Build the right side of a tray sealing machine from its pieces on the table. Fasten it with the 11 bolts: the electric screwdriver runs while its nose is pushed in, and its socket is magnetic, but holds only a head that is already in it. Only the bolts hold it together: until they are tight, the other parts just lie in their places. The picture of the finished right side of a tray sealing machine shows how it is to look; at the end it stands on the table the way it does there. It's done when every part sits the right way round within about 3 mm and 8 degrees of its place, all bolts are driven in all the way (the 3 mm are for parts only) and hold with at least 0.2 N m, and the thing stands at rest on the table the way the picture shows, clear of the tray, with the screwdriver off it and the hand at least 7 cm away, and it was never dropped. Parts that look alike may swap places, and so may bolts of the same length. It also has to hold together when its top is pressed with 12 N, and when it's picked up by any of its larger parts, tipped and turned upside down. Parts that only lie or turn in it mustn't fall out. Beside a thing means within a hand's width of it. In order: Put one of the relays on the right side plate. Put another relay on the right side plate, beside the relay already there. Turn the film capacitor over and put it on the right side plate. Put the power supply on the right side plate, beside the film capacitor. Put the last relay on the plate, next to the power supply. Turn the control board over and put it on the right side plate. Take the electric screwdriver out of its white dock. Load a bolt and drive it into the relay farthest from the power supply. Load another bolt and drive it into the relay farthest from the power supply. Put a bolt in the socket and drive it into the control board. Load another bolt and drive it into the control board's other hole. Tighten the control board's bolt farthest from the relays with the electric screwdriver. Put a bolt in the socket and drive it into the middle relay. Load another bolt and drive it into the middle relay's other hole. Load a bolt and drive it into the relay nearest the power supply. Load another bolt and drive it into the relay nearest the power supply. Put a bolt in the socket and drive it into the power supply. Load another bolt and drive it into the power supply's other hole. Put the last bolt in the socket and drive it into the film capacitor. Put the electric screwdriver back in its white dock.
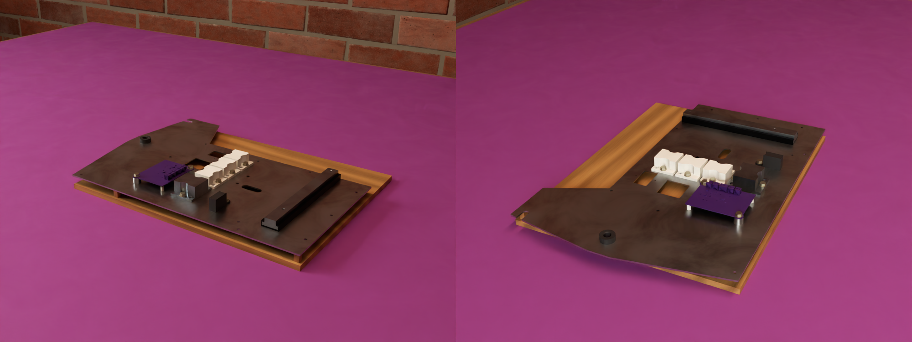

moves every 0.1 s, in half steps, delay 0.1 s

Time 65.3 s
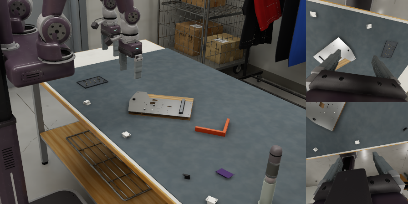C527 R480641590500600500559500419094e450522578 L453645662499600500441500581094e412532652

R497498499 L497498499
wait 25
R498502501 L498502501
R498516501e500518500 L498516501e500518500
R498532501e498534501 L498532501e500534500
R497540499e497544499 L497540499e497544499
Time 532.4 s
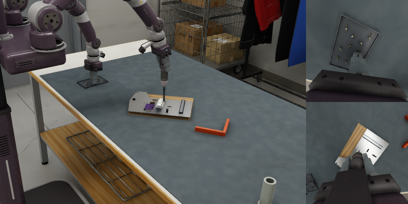C527 R517664663524596516555500417039e462562625 L421711719496600495579500439002e396594699

hold
R499508498
R498508496
hold
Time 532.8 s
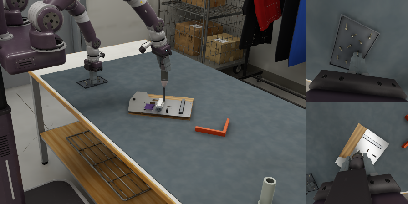C527 R518664663524596516555500417039e462562625 L421711719496600495579500439002e396594699

R498508496
R496508495
hold
R495508498
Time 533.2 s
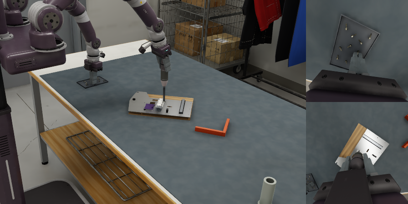C527 R517664663525595517555500417039e462562624 L421711719496600495579500439002e396594699

hold
hold
R497510499
R499508498
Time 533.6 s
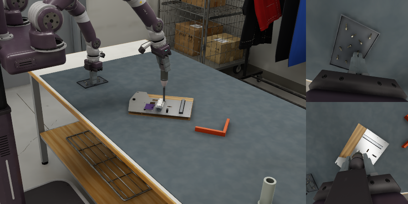C527 R517664663525595516555500417039e462562625 L421711719496600495579500439002e396594699

hold
hold
hold
hold
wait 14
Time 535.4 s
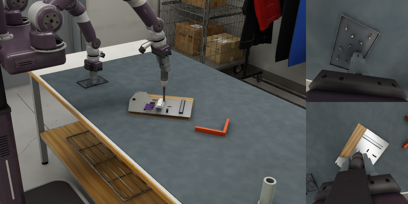C527 R517664663524596516555500417039e462562625 L421711719496600495579500439002e396594699

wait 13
Re507504506
hold
R497510499
hold
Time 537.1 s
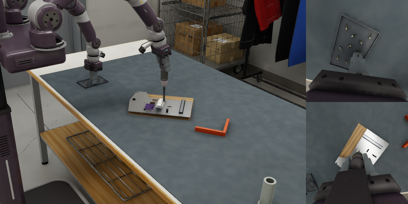C527 R517664663524596516555500417039e462561625 L421711719496600495579500439002e396594700

hold
hold
R498506496
R497502497
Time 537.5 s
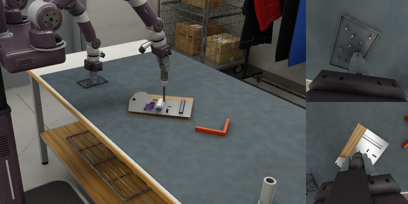C527 R517664663524596516555500417039e462561625 L421711719496600495579500439002e396593699

R497496497
R497494499
R497496499
hold
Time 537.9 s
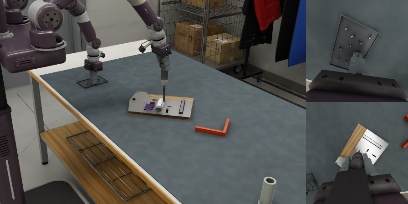C527 R517663663524596516555500417039e462560625 L421711719496600495579500439002e396593699

hold
hold
R497498499
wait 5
R497496499
hold
R500494500
hold
hold
